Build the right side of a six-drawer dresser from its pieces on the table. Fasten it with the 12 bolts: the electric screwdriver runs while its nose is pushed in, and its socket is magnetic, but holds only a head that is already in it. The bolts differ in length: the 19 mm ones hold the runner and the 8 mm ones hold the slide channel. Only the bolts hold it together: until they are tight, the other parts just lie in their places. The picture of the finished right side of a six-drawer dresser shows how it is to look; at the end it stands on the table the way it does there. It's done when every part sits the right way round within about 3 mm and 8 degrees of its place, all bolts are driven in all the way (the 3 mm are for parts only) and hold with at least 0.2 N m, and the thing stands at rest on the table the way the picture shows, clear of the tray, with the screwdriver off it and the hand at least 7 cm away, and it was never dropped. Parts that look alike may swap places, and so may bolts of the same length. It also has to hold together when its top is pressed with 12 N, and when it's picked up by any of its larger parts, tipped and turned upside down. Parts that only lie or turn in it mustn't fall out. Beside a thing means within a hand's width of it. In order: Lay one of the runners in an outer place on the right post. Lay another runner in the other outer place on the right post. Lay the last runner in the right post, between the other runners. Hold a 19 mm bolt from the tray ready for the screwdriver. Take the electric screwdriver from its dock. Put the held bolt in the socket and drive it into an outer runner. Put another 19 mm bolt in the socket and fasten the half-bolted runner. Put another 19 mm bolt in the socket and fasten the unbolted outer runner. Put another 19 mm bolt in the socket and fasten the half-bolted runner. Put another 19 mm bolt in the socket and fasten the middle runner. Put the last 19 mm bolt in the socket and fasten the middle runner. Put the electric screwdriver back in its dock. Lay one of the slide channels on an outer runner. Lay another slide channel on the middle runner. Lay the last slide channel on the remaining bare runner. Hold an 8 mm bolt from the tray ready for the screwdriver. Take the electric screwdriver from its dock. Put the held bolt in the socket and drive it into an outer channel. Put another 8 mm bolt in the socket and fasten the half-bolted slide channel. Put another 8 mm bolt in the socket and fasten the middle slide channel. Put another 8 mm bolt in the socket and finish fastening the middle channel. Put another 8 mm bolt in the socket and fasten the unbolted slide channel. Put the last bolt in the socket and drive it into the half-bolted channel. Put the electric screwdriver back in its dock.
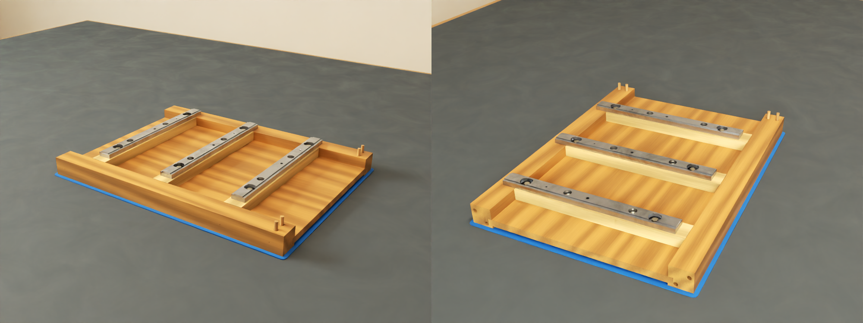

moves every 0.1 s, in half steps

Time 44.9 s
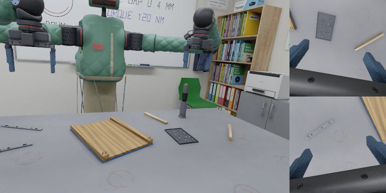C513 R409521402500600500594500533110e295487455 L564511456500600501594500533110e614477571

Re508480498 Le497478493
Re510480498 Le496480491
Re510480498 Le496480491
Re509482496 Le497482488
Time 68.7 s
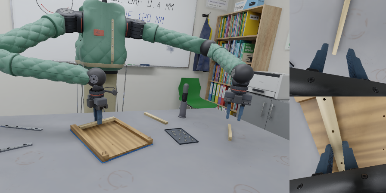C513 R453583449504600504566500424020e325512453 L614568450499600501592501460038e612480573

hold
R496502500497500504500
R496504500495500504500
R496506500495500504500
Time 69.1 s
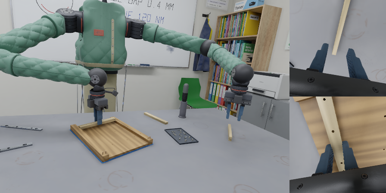C513 R453584449502600502566500425020e327512453 L614568450499600501592501460038e612480573

R495508498495500504500
R495508498
R496506497
R496504497
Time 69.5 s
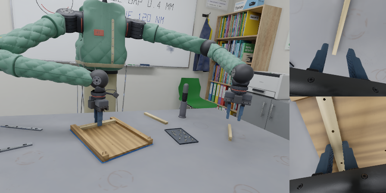C513 R453586449500600500566500425020e328512453 L614568450499600501592501460038e612480573

R496504497
R496504500
hold
hold
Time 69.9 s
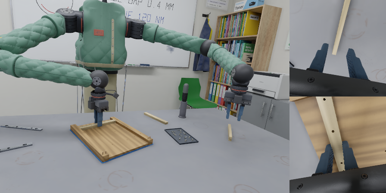C513 R453586449500600500566500425020e328513453 L614568450499600501592501460038e612480573

hold
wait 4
Re508518507
hold
hold
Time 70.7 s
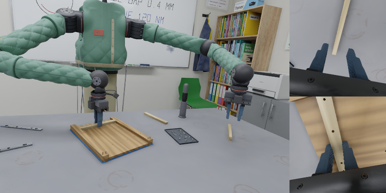C513 R453586449500600500566500425020e328514454 L614568450499600501592501460038e612480573

hold
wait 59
L498500501
R496500502 L499522503
R496498502500500500519 L500550504
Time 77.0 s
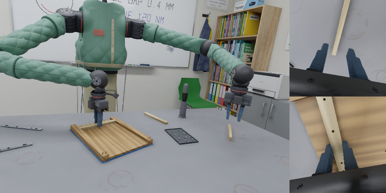C513 R453586449500600500566500425020e328514454 L614570450499600501592501460038e611481573

L499572503
R496496502 L498582501e480538467
R498478501 L498566501
R498458501 L498546501
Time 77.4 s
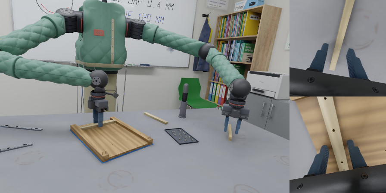C513 R453585449500600500566500425039e327514454 L614586450499600501592501460038e609487570

R498444501 L498522501497502499500
R496440502
R496446502
R498460501
